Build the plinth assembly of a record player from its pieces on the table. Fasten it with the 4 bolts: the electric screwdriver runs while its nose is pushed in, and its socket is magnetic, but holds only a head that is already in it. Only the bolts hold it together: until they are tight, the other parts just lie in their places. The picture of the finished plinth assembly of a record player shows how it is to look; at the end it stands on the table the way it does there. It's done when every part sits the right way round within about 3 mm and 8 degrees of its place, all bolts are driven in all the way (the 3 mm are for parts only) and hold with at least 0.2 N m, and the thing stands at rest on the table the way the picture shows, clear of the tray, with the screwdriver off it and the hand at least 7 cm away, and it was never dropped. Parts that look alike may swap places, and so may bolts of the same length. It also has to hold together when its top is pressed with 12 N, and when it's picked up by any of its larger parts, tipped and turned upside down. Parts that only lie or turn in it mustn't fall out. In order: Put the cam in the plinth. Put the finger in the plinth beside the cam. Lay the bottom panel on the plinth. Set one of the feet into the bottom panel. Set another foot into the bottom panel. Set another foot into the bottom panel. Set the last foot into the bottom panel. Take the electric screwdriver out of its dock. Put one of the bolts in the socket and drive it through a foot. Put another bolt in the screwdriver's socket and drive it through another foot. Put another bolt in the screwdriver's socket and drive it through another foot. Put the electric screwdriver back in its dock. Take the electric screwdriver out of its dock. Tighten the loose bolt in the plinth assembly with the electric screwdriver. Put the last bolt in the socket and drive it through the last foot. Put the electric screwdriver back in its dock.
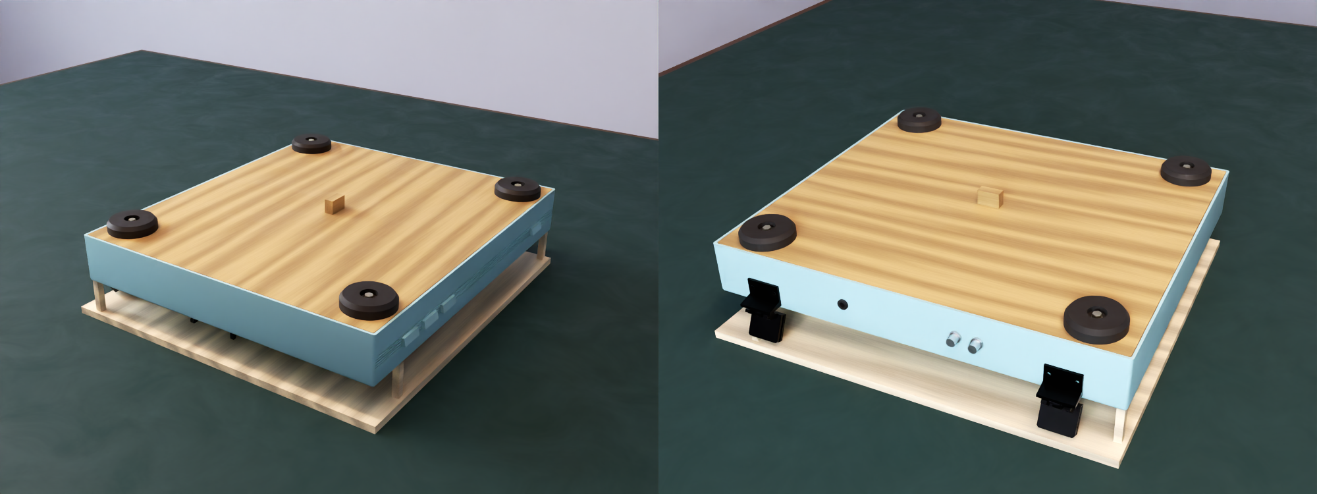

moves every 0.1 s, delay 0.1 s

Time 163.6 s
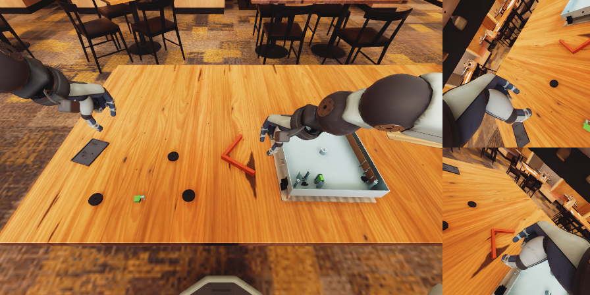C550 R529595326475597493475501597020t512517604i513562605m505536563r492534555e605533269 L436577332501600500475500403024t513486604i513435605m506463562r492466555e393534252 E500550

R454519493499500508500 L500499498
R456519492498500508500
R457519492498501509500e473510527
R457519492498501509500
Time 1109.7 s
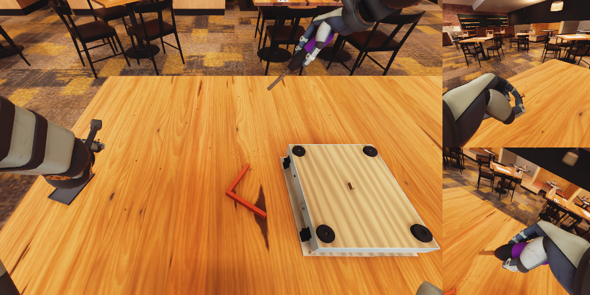C550 R551555364457590498499501600024t506511604i517548606m504547606r489540602e591524273 L420601334518568571596503473000t515467590i516456591m506463557r492465551e449509265 E500550

L529488508509516495500
L530489508510517495500
L532490507510517494500
L534490508509516493500
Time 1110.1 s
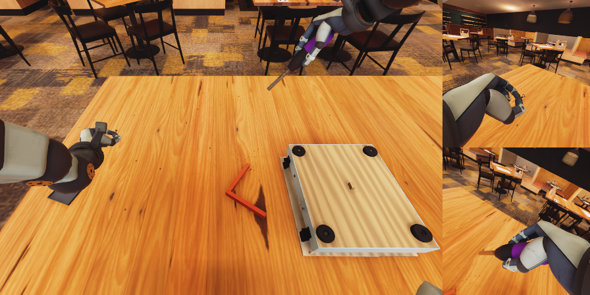C550 R551555364457590498499501600024t506511604i517548606m504547606r489540602e591524273 L434596338539555573587503451000t515467590i516456591m506463557r492465551e437508260 E500550

L536492509508516493500
L537495511508517493500
L539497511508517492500
L540498510508516492500
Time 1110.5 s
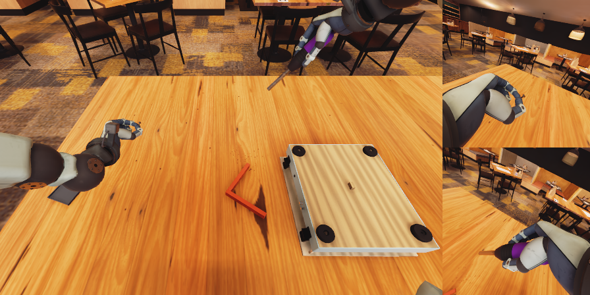C550 R551555364457590498499501600024t506511604i517548606m504547606r489540602e591524273 L450593343561542567574501433000t515467590i516456591m506463557r492465551e419514260 E500550

L542499509507516492500
L544500510507517491500
L546501511506517490500
L546503512505517490500
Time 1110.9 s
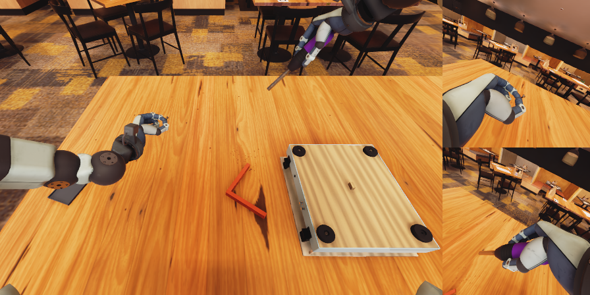C550 R551555364457590499499501600024t506511604i517548606m504547606r489540602e591524273 L468592347579527555557501418000t515467590i516456591m506463557r492465551e409528270 E500550

L548502512505517490500
L549501513504517490500
L550500513504516490500
L550500513503516490500
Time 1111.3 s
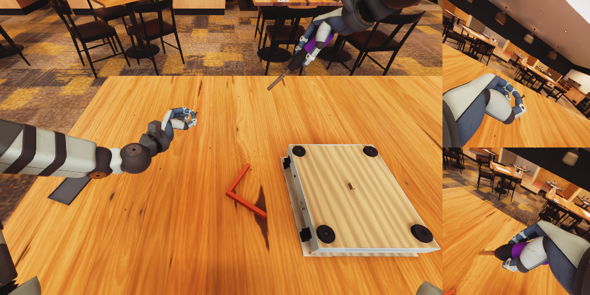C550 R551555364457590498499501600024t506511604i517548606m504547606r489540602e591524273 L489592352593511535536500407000t515467590i516456591m506463557r492465551e413539284 E500550

L550501512502515490500
L549502512501514491500
L548502511501513491500
L546500511501513492500
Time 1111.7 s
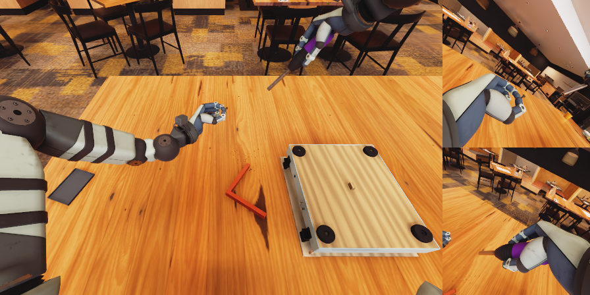C550 R551555363457590498499501600024t506511604i517548606m504547606r489540602e591524272 L510592357599497515515499401000t515467590i516456591m506463557r492465551e425549296 E500550

L538499509501511493500
L527499506501507495500
L515500503500504497500
Rt505525496 L506499500
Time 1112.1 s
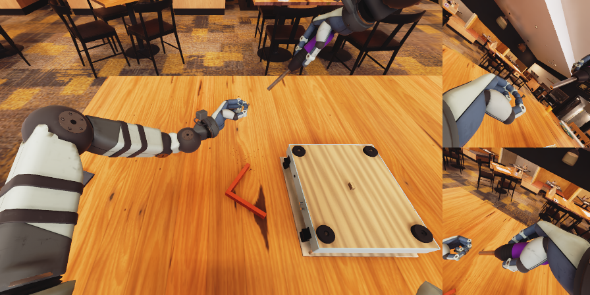C550 R551555363457590498499501600024t506511604i517548606m504547606r489540602e591524272 L525592361599488501501500400000t515467590i516456591m506463557r492465551e436559302 E500550

hold
hold
hold
hold
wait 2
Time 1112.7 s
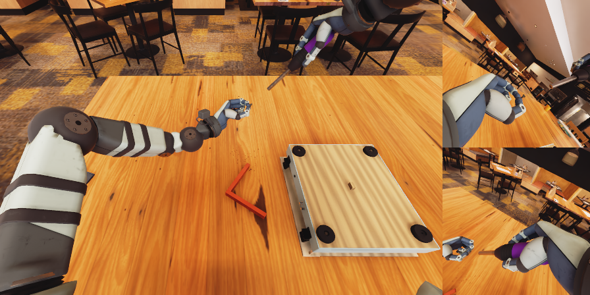C550 R551555363457590498499501600024t506511604i517548606m504547606r489540602e591524272 L525592361599488500500500400000t515467590i516456591m506463557r492465551e438560302 E500550

hold
hold
hold
hold
hold
hold
hold
hold
hold
hold
hold
Lt500498499
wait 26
Rt504525496
hold
hold
hold
hold
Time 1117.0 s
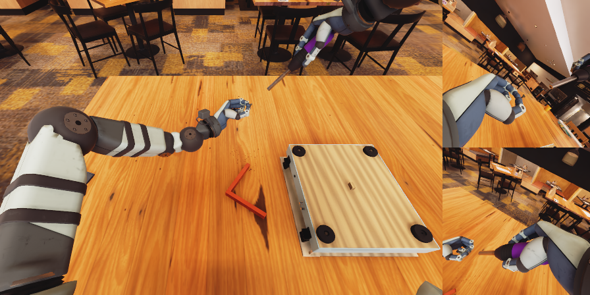C550 R551555363457590498499501600024t506511604i517548606m504547606r489540602e591524272 L525592361599488500500500400000t515466590i516456592m506463557r492465551e438560302 E500550

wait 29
Lt500497499
hold
hold
hold
hold
hold
hold
hold
hold
hold
hold
hold
hold
hold
hold
hold
hold
hold
hold
hold
hold
hold
hold
hold
hold
hold
R498500499499501500500 L499499499501500500500
R497503499497503500500 L499499499502499500500
R495507501494506500500 L500500499503499500500
R493510503491509500500 L500500499504498500500
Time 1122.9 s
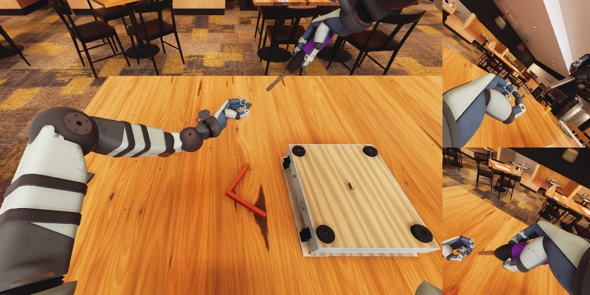C550 R550556364457590497502504600024t506511604i517548606m504547606r489540602e590524273 L525592361599488501501501400000t515466590i516456592m506463557r492465551e438560302 E500550

R492512503489511500500 L500499500506498500500
R491513503488511500500 L499499500507498499500
R491513502490509500500 L499499499507497499500
R491511502493507500500 L500499499506497500500
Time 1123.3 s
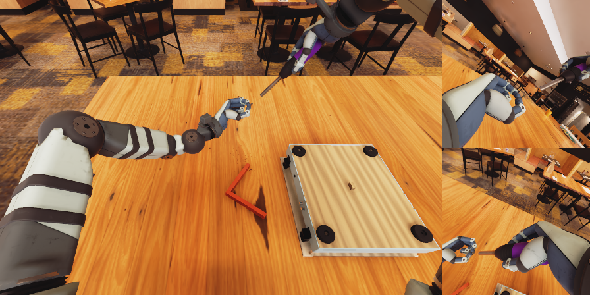C550 R547562365455589489517520596024t506511604i517548606m504547606r489540602e582524278 L526592361599487503504510401000t515466590i516456592m506463557r492465551e439562303 E500550

R492510500495505500500 L500499499504499500500
R493508498 L500499499503499500500
R494506497
hold
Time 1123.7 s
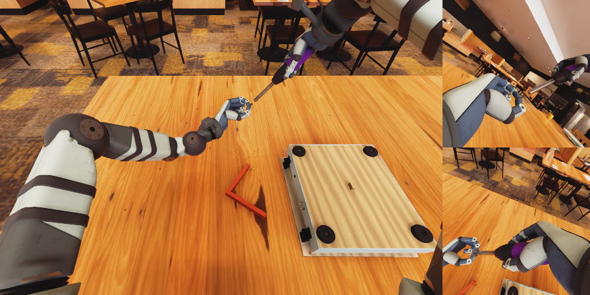C550 R544566366454588487522526594024t506511604i517548606m504547606r489540602e578525281 L526592362599487504506515401000t515466590i516456592m506463557r492465551e440564303 E500550

hold
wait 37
L500498499
hold
L500497498500501500500
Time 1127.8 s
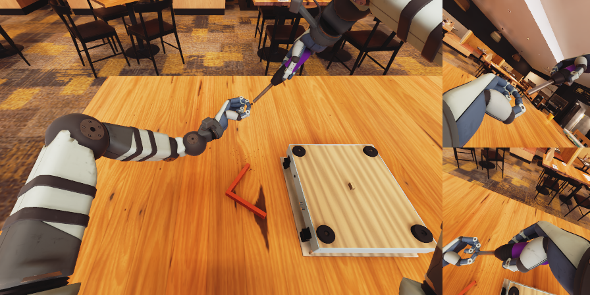C550 R544567366454588487522526594024t506511604i517548606m504547606r489540602e578525281 L526592362599487505507515401000t515466590i516456592m506463557r492465551e440564303 E500550

L499497498
L499497499500501500500
L499498499
hold
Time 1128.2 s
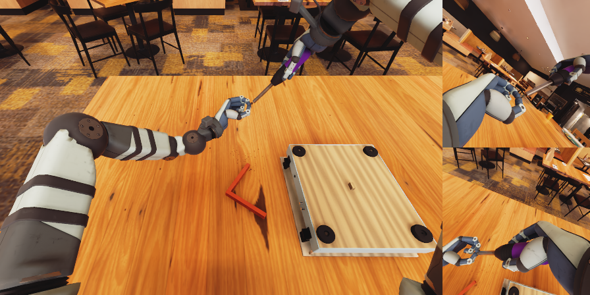C550 R544567366454588487522526594024t506511604i517548606m504547606r489540602e578525281 L526591362599487503505515401000t515466590i516456592m506463557r492465551e440564303 E500550

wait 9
Li500501500
hold
hold
Li500502499
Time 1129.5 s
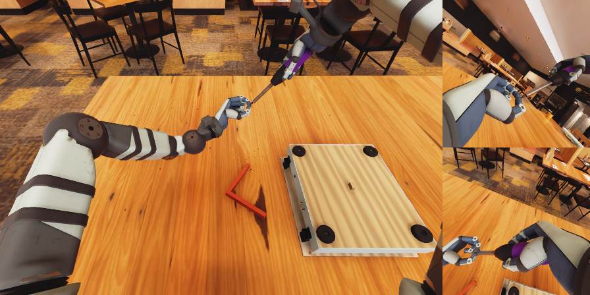C550 R544567366454588487522526594024t506511604i517548606m504547606r489540602e578525281 L526591362599487503505515401000t515466590i516456592m506463557r492465551e440564303 E500550

hold
Lt501498498
hold
hold
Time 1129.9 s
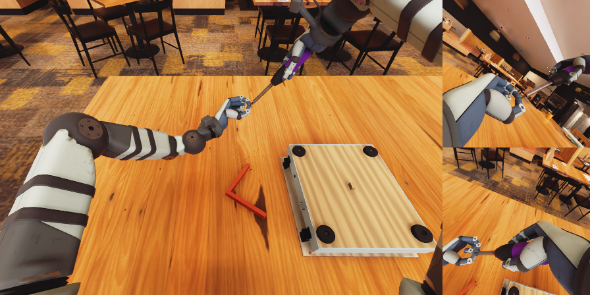C550 R544567366454588487522526594024t506511604i517548606m504547606r489540602e578525281 L526591362599487503505515401000t514466590i516456592m506463557r492465551e440564303 E500550

hold
hold
Lt500498499
hold
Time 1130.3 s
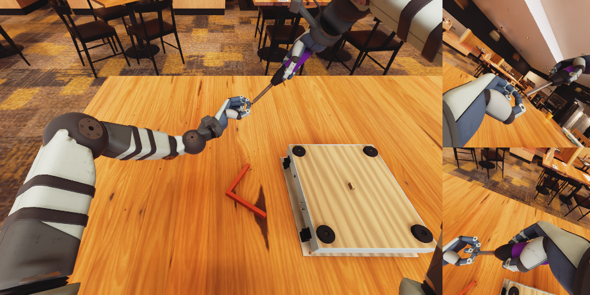C550 R544567366454588487522526594024t506511604i517548606m504547606r489540602e578525281 L526591362599487503505515401000t515466590i516456592m506463557r492465551e440564303 E500550

hold
hold
hold
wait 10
Lt500499500
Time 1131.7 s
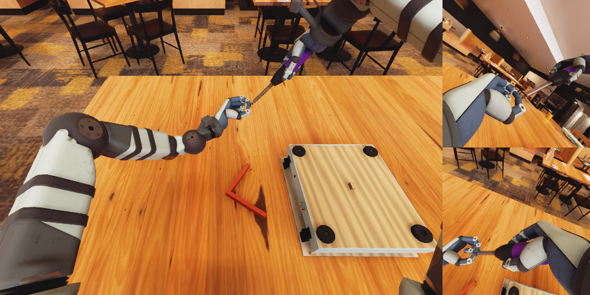C550 R544567366454588487522526594024t506511604i517548606m504547606r489540602e578525281 L526591362599487503505515401000t515466590i516456592m506463557r492465551e440564303 E500550

hold
hold
Lt500498499
hold
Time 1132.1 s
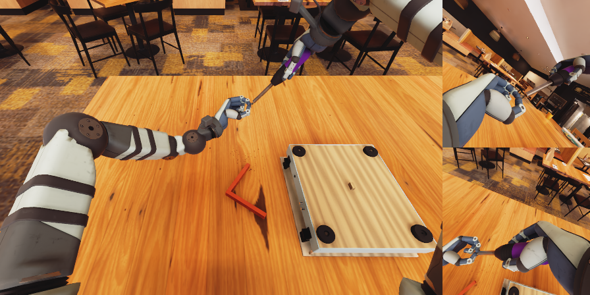C550 R544567366454588487522526594024t506511604i517548606m504547606r489540602e578525281 L526591362599487503505515401000t515466590i516456592m506463557r492465551e440564303 E500550

L500498498500500501500
Li501502498
L500498498
L501499499
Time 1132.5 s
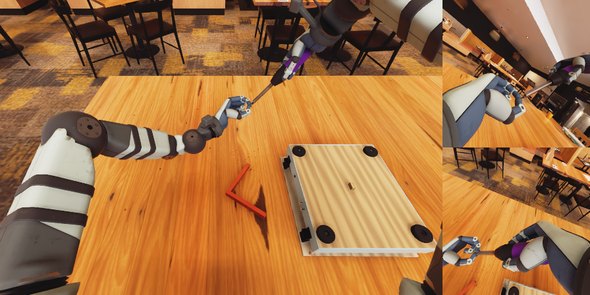C550 R544567366454588487522526594024t506511604i517548606m504547606r489540602e578525281 L526591361599488503505515401000t514466590i516456592m506463557r492465551e440563303 E500550

L502499500
hold
L501499499
L501499499
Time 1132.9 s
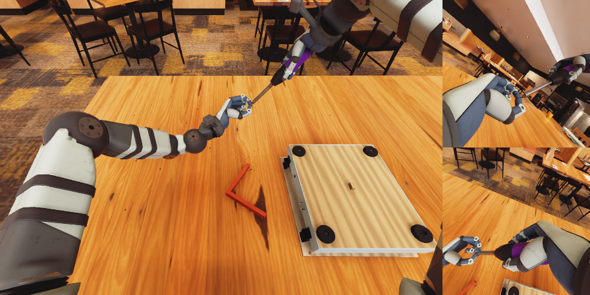C550 R544567366454588487522526594024t506511604i517548606m504547606r489540602e578525281 L527591362599488503505515401000t514466590i517456591m506463557r492465551e441563303 E500550

L501499499
L500498499499499504500
L499497498496497511500
L498495498494496515500
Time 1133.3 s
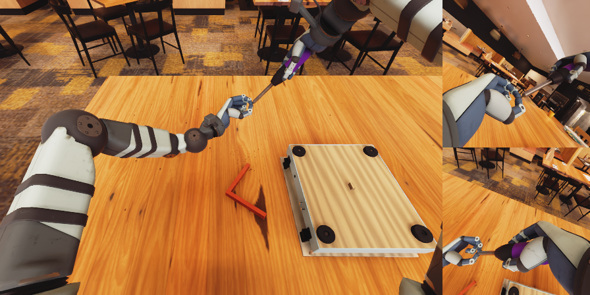C550 R544567366454588487522526594024t506511604i517548606m504547606r489540602e578525281 L527591362600492504505514401000t514466590i517456591m506463557r492465551e441562303 E500550

L498495497493496516500t501498499
L498496497493496516500
L498496497493496517500
L498496497494496515500
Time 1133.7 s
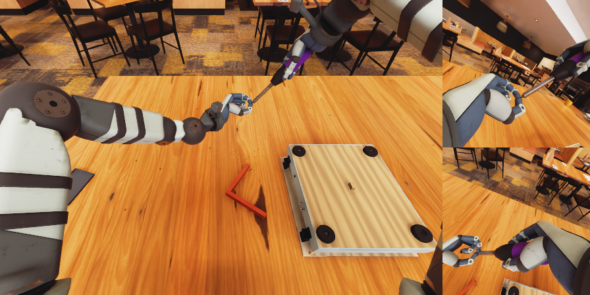C550 R544566366454588487522526594024t506511604i517548606m504547606r489540602e578525281 L527590362598516510509506401000t515466590i517456591m506463557r492465551e440546298 E500550

L499495497495497513500
L498498498
L498501498500500500500
L497504499
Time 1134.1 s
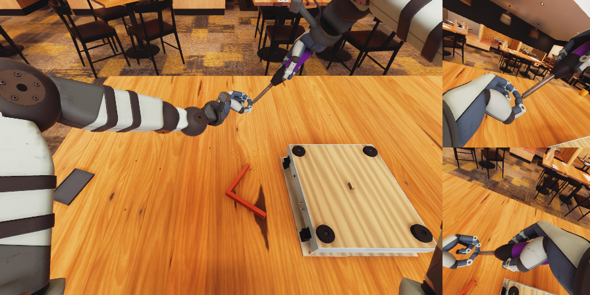C550 R544567366454588487522526594024t506511604i517548606m504547606r489540602e578525281 L526590361594531512512501401000t515466590i516456591m506463557r492465551e442535293 E500550

L497503499
L497501499
hold
hold
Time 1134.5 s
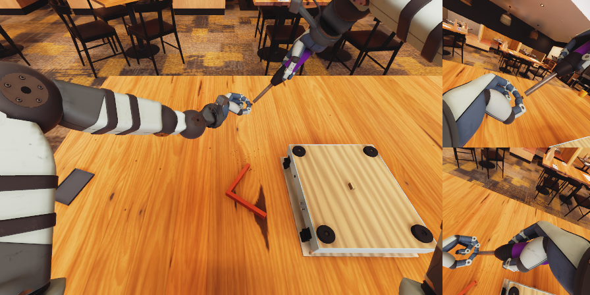C550 R544567366454588487522526594024t506511604i517548606m504547606r489540602e578525281 L525591361595529512512502401000t515466590i516456591m506463557r492465551e441537294 E500550

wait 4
Rt505525496
hold
hold
hold
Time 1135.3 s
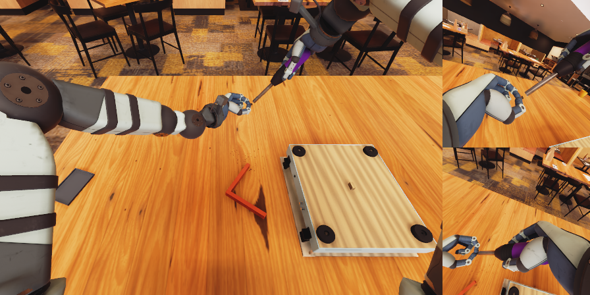C550 R544567366454588487522526594024t506511604i517548606m504547606r489540602e578525281 L525591361595529512512502401000t515466590i516456591m506463557r492465551e441537294 E500550

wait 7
Li500502499
hold
hold
hold
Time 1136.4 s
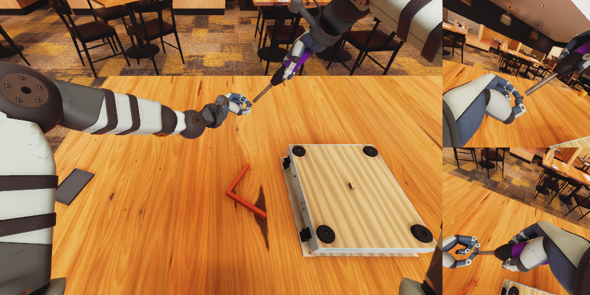C550 R544567366454588487522526594024t506511604i517548606m504547606r489540602e578525281 L525591361595529512512502401000t515466590i516456591m506463557r492465551e441537294 E500550

hold
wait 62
Lt501497499
Rt504525495
hold
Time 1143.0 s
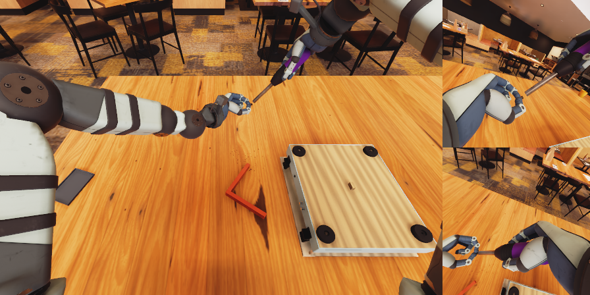C550 R544567366454588487522526594024t506511604i517548606m504547606r489540602e578525281 L525591361595529512512502401000t515466590i516456591m506463557r492465551e441537294 E500550

L500499498502500497500
L500500498505499491500
L500501499506499486500
L499500500507498485500
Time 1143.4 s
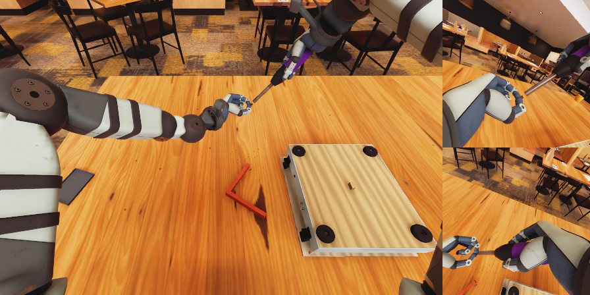C550 R544567366454588487522526594024t506511604i517548606m504547606r489540602e578525281 L525591361597521513513505401000t515466590i516456591m506463557r492465551e440540295 E500550

L500500499507498485500
L500500498507498485500
L500500498507499485500
L500500499508499485500
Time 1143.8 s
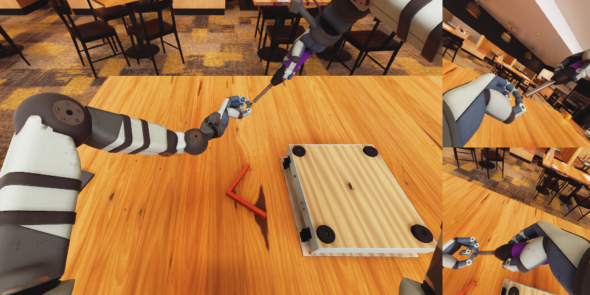C550 R544567366454588487522526594024t506511604i517548606m504547606r489540602e578525281 L525590361599498517517512402000t515466590i516456591m506463557r492465551e440552300 E500550

L501501499508498484500
L501501499507498484500
L501500498506498487500
hold
